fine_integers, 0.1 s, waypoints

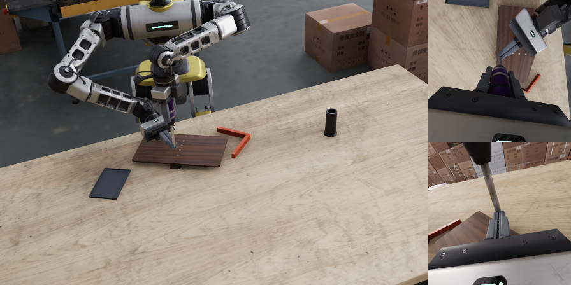R 481 -2 83, 84 49 -23, 50 -87 0, 1. L 491 3 209, 0 0 -100, -90 43 0, 33. Base. Camera 1942 86 1139, -81 3 -59, 9 99 -7
48148,-169,8338,-21611,-5797,-17124,122,49109,336,20934,-16833,26525,48,3311,0,0,0

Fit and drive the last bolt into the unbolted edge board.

48079,-114,8302,-21615,-5812,-17114,22,49114,391,21019,-16964,26435,47,1531,0,4,2
